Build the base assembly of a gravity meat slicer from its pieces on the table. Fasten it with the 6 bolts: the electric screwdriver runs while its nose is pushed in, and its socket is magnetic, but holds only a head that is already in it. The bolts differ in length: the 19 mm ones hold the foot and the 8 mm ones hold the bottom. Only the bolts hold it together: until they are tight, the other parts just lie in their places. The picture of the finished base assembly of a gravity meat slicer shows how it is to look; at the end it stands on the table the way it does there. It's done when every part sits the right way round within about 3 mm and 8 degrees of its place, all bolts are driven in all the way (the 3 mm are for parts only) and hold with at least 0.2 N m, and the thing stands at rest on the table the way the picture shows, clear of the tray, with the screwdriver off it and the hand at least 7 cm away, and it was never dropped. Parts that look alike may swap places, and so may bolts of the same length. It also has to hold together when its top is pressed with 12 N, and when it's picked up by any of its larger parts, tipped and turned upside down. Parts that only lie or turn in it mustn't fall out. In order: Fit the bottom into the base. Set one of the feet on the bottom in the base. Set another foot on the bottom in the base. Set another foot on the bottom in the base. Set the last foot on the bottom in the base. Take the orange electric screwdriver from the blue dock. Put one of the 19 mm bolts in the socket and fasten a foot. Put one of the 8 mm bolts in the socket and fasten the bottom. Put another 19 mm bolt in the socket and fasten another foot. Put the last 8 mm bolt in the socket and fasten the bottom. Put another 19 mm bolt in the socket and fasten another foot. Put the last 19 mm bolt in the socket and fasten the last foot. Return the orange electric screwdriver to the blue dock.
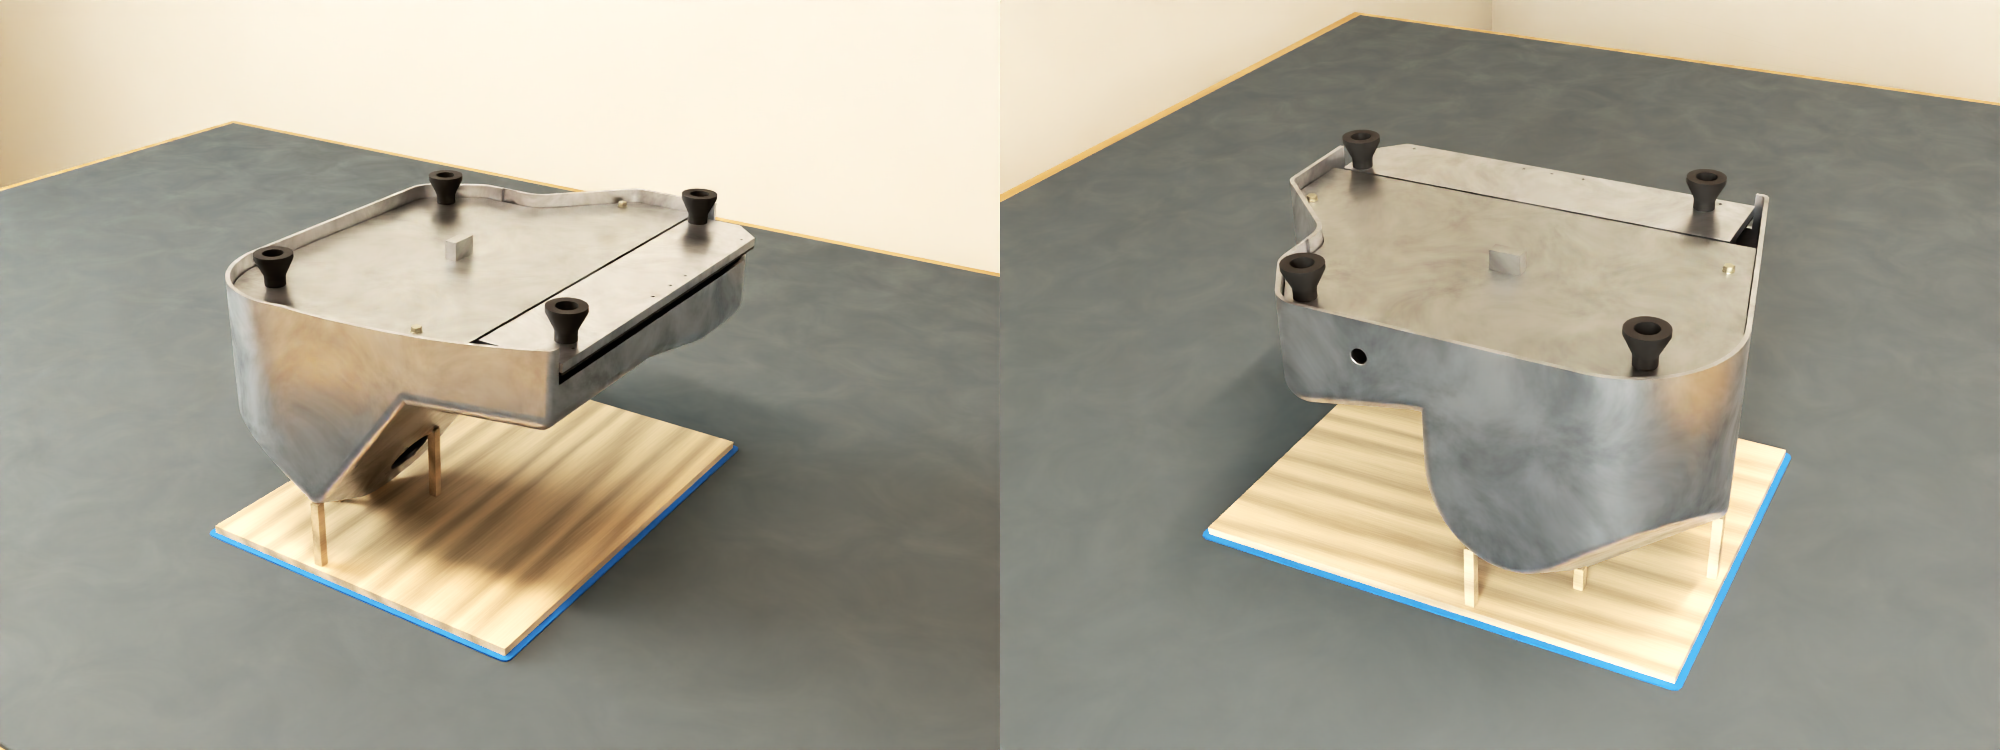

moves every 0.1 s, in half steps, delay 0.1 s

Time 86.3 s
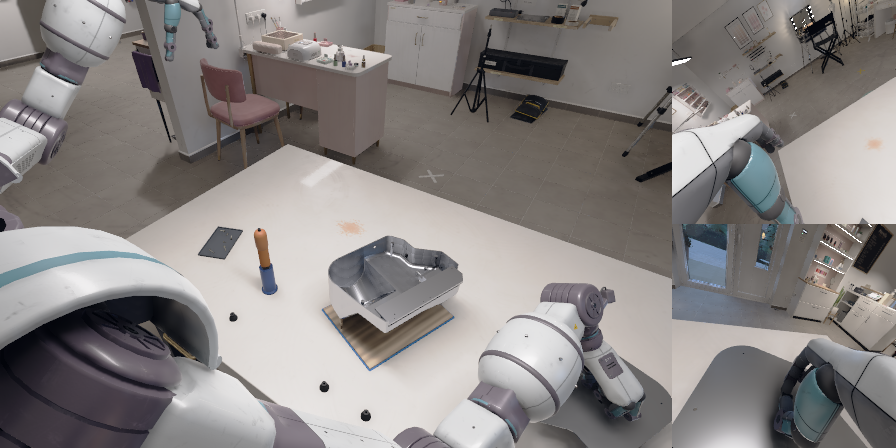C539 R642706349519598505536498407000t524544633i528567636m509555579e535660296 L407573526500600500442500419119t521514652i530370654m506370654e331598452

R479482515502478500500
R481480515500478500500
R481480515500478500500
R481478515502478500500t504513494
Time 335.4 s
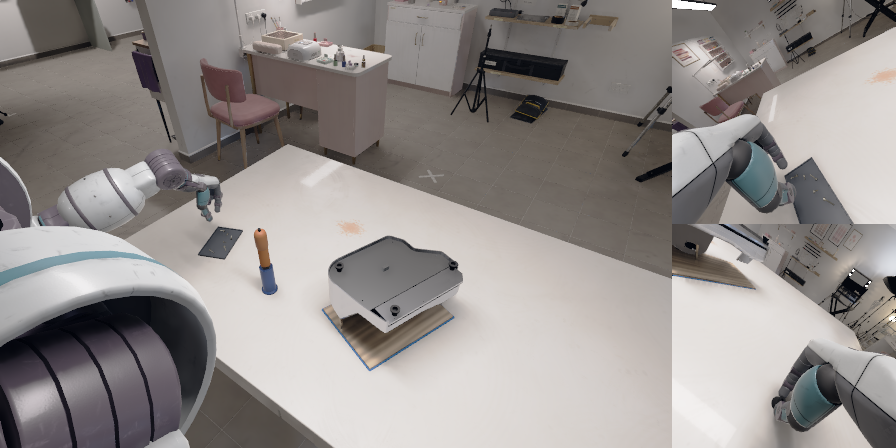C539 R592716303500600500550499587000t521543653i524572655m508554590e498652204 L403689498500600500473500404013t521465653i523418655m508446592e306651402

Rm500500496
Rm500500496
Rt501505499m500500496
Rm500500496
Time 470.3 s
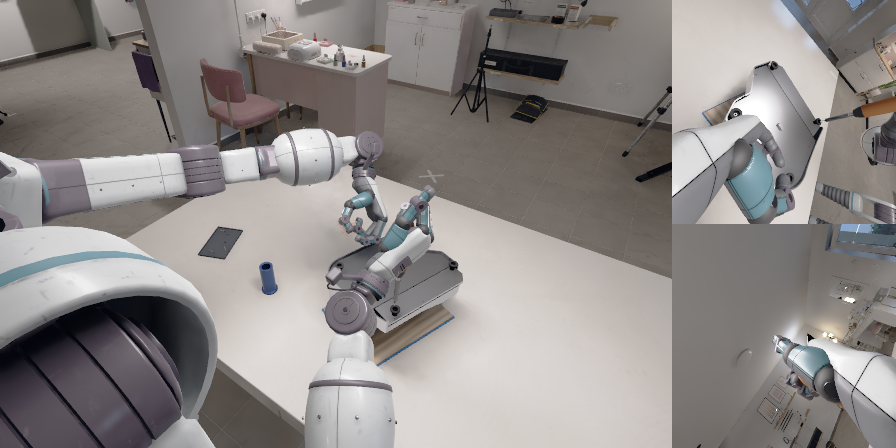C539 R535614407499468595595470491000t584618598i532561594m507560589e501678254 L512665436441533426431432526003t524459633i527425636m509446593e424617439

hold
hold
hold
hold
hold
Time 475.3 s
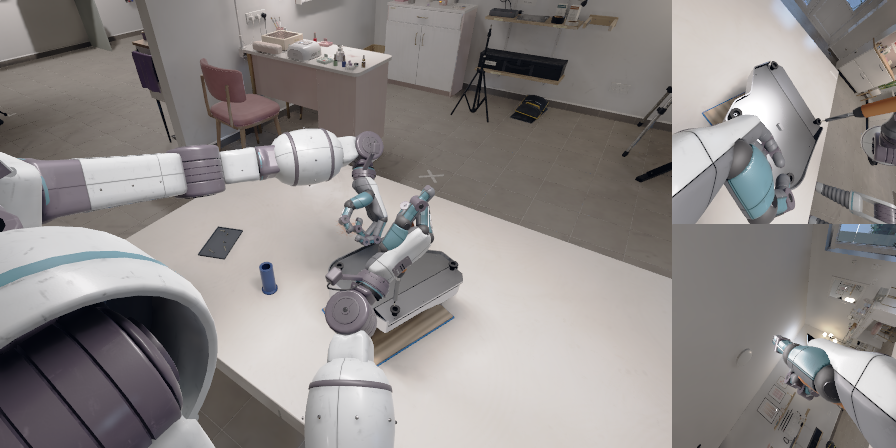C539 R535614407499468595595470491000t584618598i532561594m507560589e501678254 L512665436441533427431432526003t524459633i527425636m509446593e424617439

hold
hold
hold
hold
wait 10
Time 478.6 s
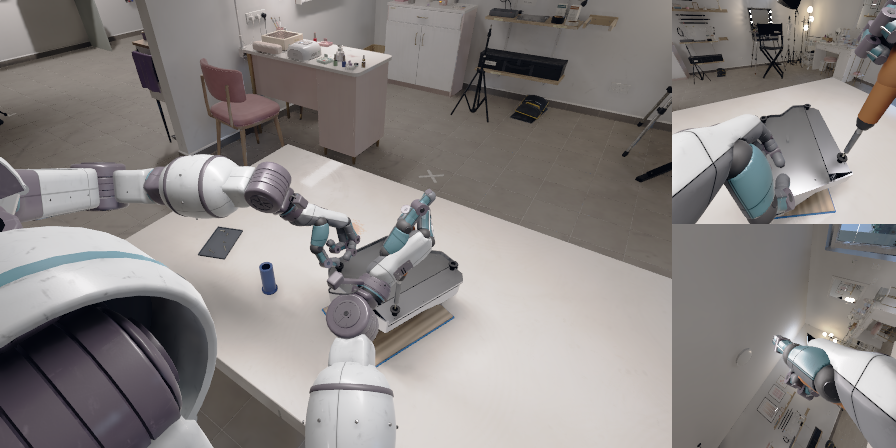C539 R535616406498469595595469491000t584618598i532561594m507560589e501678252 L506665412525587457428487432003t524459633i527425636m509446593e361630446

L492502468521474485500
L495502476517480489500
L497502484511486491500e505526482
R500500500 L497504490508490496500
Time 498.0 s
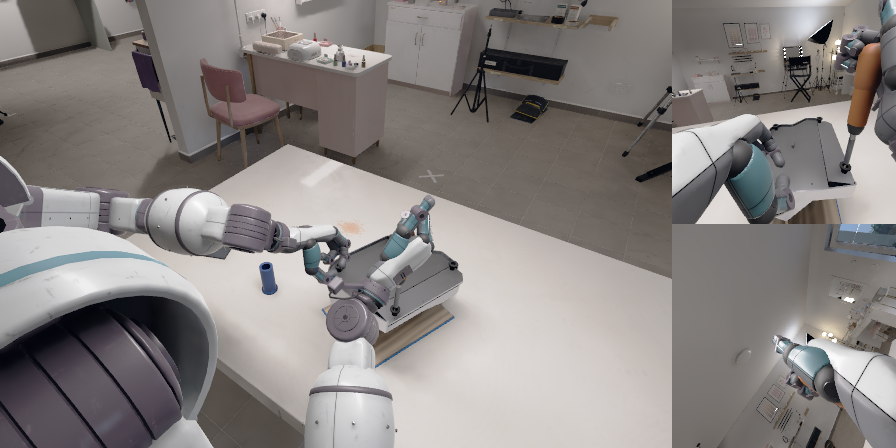C539 R536619406499469595595469491000t584618598i532561594m507560589e500678251 L504665405544588483446511416003t524459633i527425636m509446593e360643437

hold
hold
hold
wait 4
R500504500
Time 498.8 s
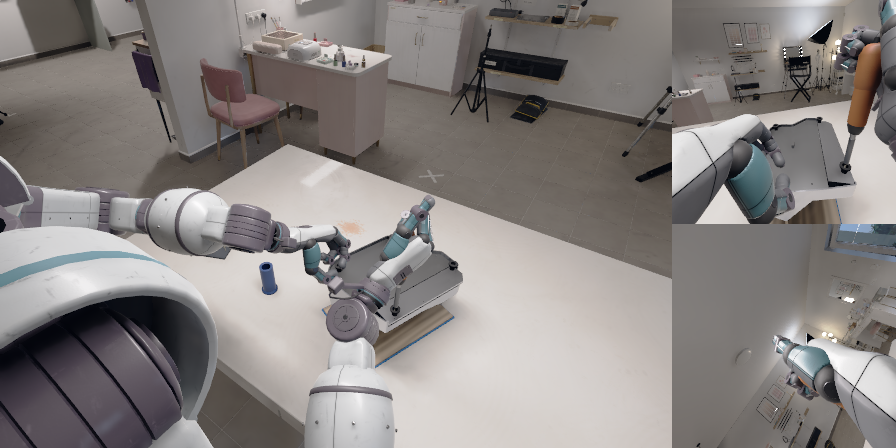C539 R536619406499469595595469491000t584618598i532561594m507560589e500678251 L504665405544588483446511416003t524459633i527425636m509446593e360643437

R500508500
R500510500
R500510500
R500508500
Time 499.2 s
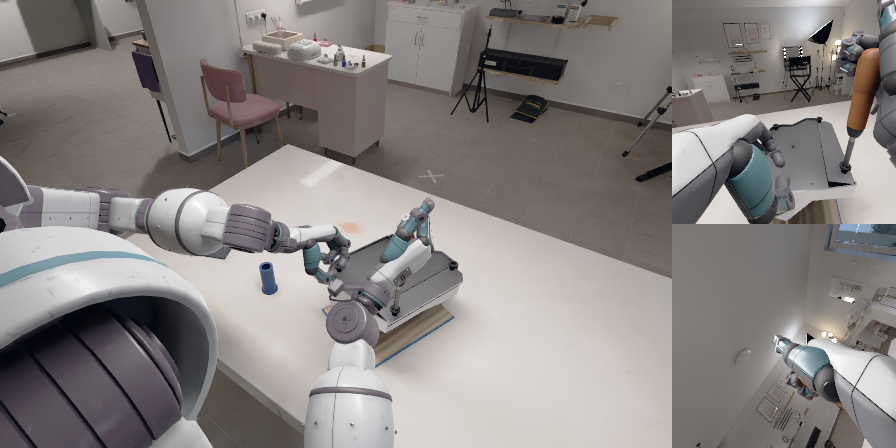C539 R536621406499469595595469491000t584618598i532561594m507560589e500678251 L504665405544588483446511416003t524459633i527425636m509446593e360643437

R498506502
R498502500
R500500498
R502500498
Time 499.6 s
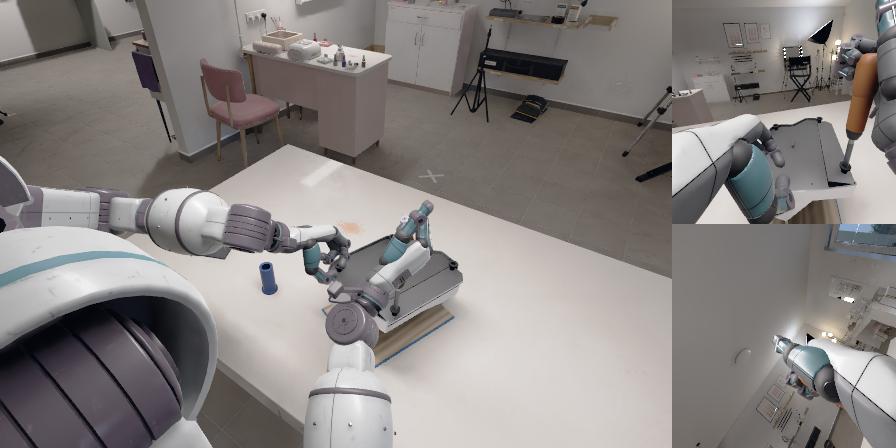C539 R535622406499469595595469491000t584618598i532561594m507560589e499679251 L504665405544588483446511416003t524459633i527425636m509446593e360643437

R502502500
R500502502
hold
hold
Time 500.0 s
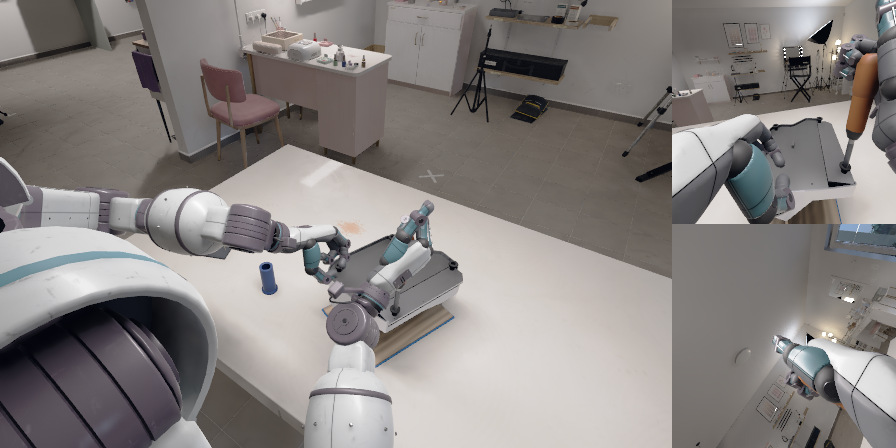C539 R536622406499469595595469491000t584618598i532561594m507560589e499678251 L504665405544588483446511416003t524459633i527425636m509446593e360643437

R500500498
hold
R502500500
hold
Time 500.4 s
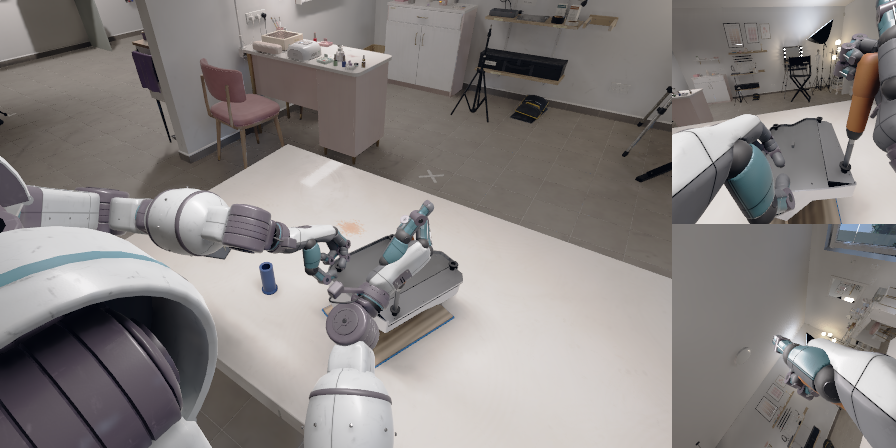C539 R536622406499469595595469492000t584618598i532561594m507560589e499678251 L504665405544588482446511416003t524459633i527425636m509446593e360643437

R498498502
R498498500
R500498498
hold
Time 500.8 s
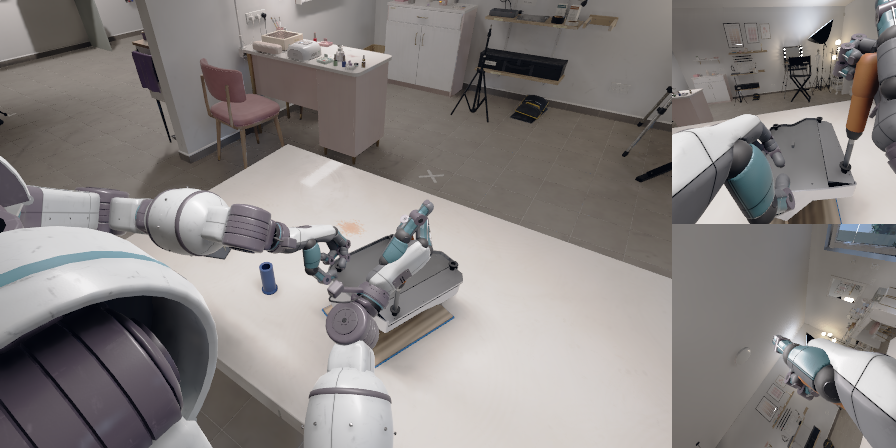C539 R535622406499469595595469492000t584618598i532561594m507560589e499679251 L504665405544588482446511416003t524459633i527425636m509446593e360643437

R500500500
hold
hold
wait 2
Re427528519
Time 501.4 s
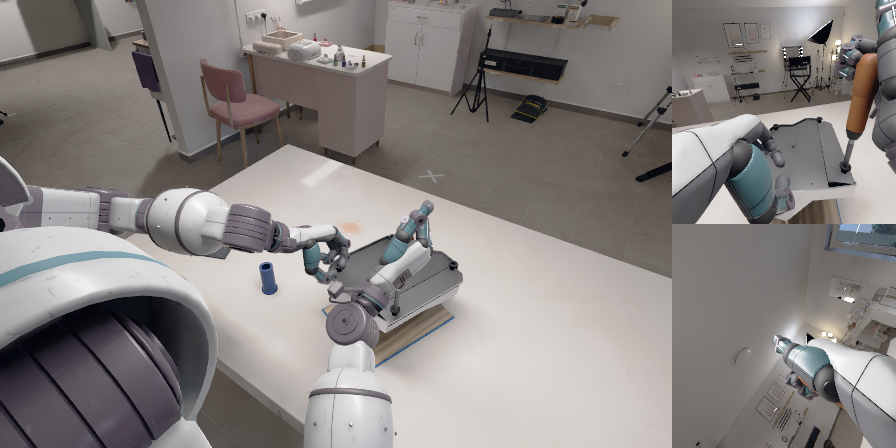C539 R535622406499469595595469491000t584618598i532561594m507560589e499679251 L504665405544588483446511416003t524459633i527425636m509446593e360643437

hold
hold
hold
hold
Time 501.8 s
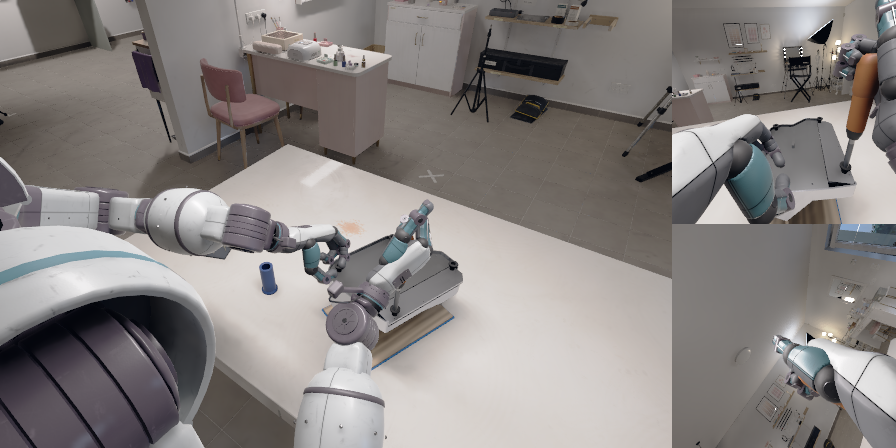C539 R535622406498469595595469492000t584618598i532561594m507560589e490682253 L504665405544588483446511416003t524459633i527425636m509446593e360643437

hold
hold
hold
hold
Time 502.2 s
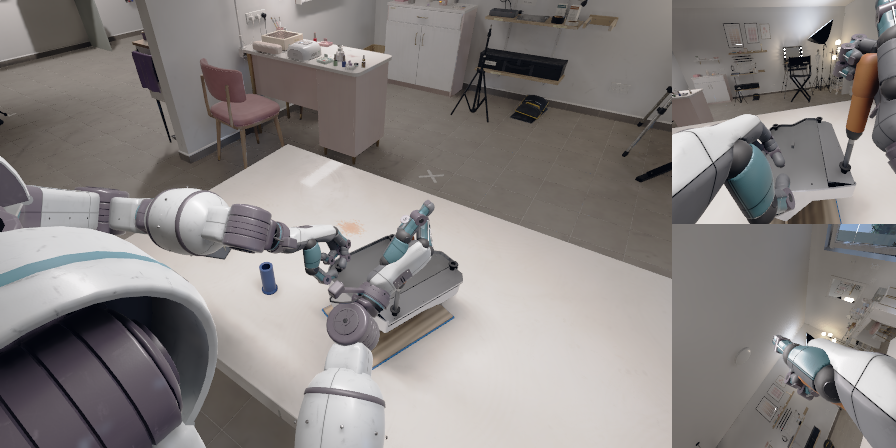C539 R536622406499469595595469492000t584618598i532561594m507560589e490682253 L504665405544588483446511416003t524459633i527425636m509446593e360643437

hold
hold
hold
hold
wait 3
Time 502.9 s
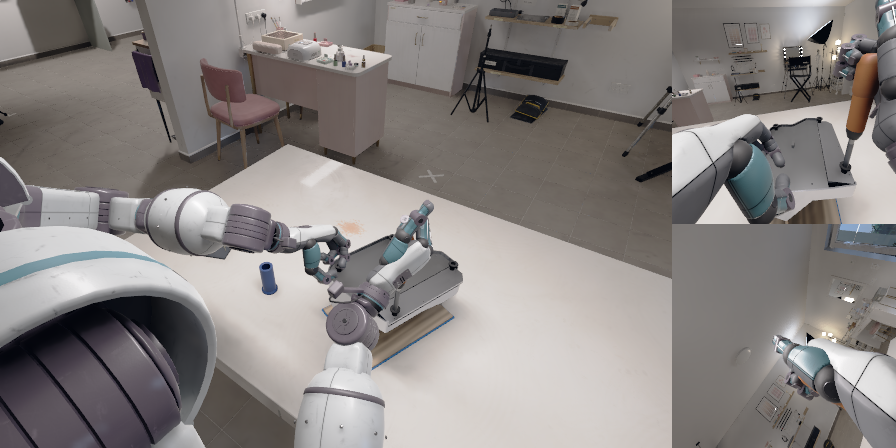C539 R536622406499469595595469492000t584618598i532561594m507560589e490682253 L504665405544588483446511416003t524459633i527425636m509446593e360643437

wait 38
R500502500
R500506500
R500508500
R500508500
Rm500500496
R502506500
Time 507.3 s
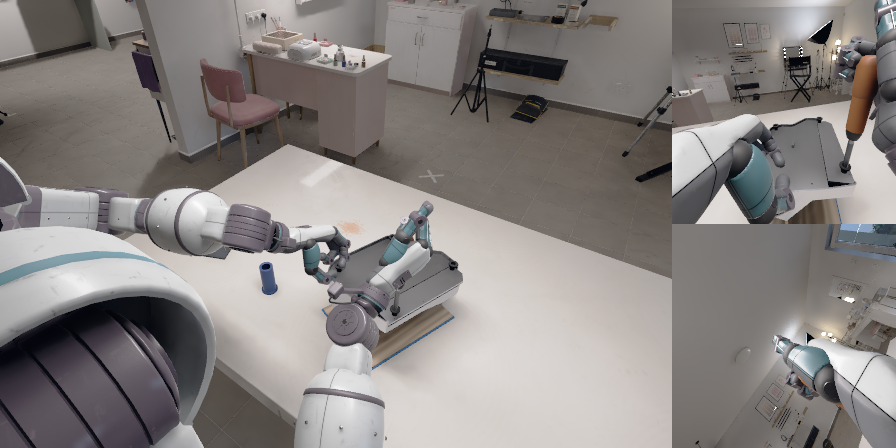C539 R535623406498470595595469492000t584618598i532561594m507560589e490682253 L504665405544588483446511416003t524459633i527425636m509446593e360643437

R502508500
hold
hold
R500506500
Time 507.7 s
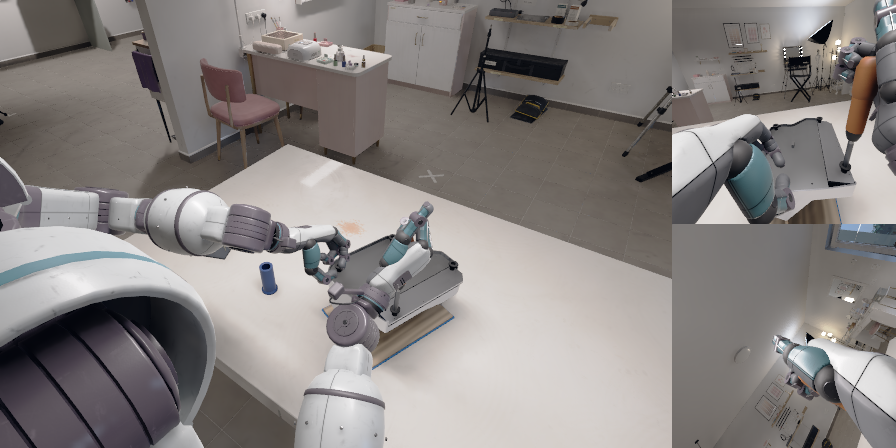C539 R536623406498470595595469492000t584618598i532561594m507560589e490682253 L504665405544588483446511416003t524459633i527425636m509446593e360643437

hold
hold
R500506500
hold
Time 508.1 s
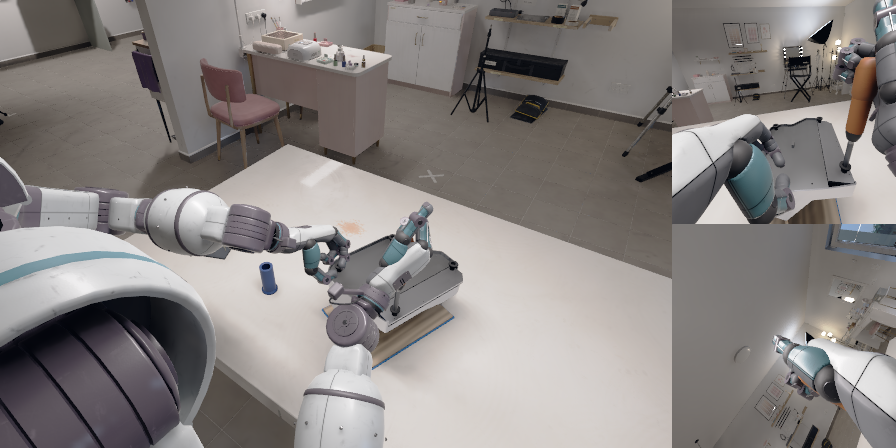C539 R535623407498470595595469492000t584618598i532561594m507560589e490682253 L504665405544588483446511416003t524459633i527425636m509446593e360643437

R502508498
hold
R502506500
Ri500499496
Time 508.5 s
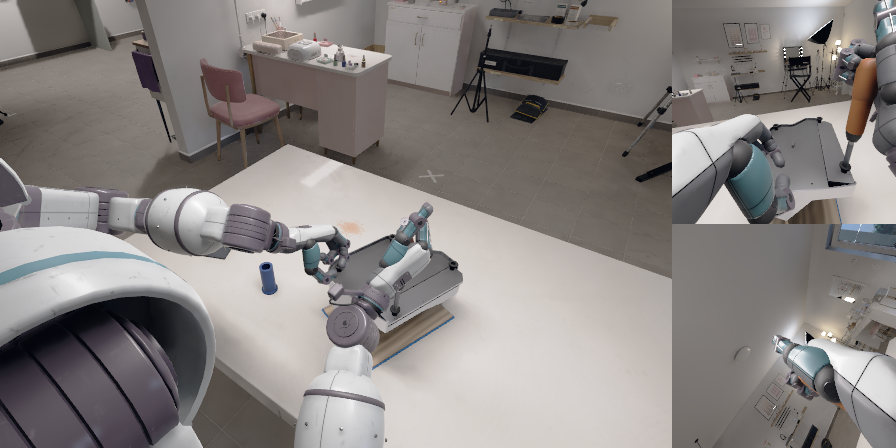C539 R535624406498471596595469492000t584618598i532561594m507560589e490682252 L504665405544588483446511416003t524459633i527425636m509446593e360643437

R500506500
hold
hold
R502508500504500500500
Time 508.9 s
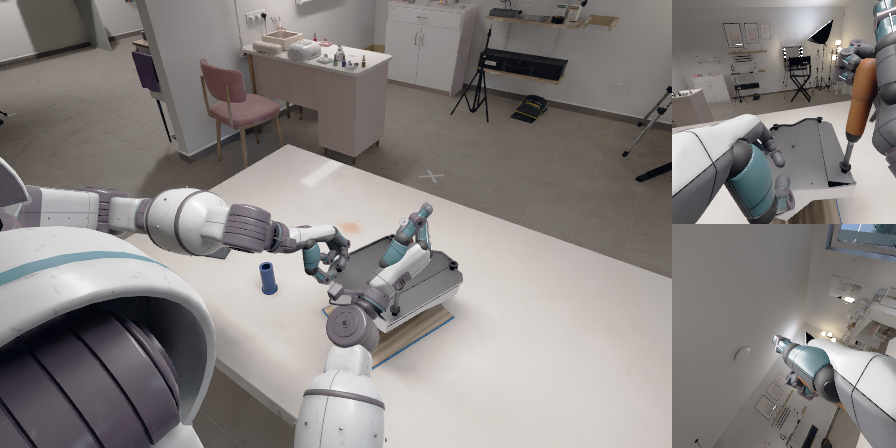C539 R535624406498471596595469492000t584618598i532561594m507560589e490682252 L504665405544588483446511416003t524459633i527425636m509446593e360643437

hold
Rt499500500
R500506500504500502500
hold
